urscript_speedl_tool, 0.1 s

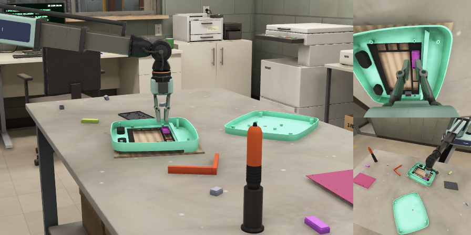R -54 407 1709, -1 100 1, 99 0 15, 14. Base. Camera 473, 0 23 97, 100 1 0

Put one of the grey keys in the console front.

speedl(in_tool([0.217, 0.048, 0.021, 0.16, 0.41, -0.40]), a=5)
rq_move(208)
set_base([0.000, 0.000, 0.00])
